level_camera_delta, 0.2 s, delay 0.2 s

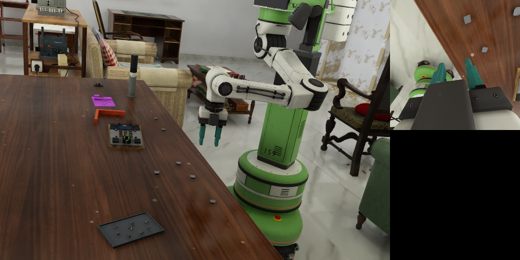R 119 520 1250, 0 100 0, -100 0 -6, 44. Base. Camera 629, 5 36 93, 99 -13 0

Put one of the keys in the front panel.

R429548482500486501500 B500500500
